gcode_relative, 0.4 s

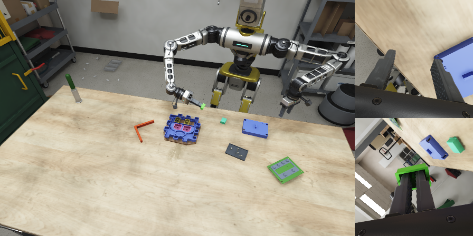R 490 -99 151, -4 95 -30, -49 -28 -82, 9. L 297 364 121, 0 1 -100, 82 -57 -1, 53. Base. Camera 1387 198 983, -63 -32 -71, -45 89 0

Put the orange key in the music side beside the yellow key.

T1 G91 G1 X7.5 Y-29.4 Z0.2 A0.0 B0.0 C0.0 S0.0
T2 G91 G1 X24.0 Y-83.1 Z-3.2 A-0.3 B0.0 C-10.7 S52.6
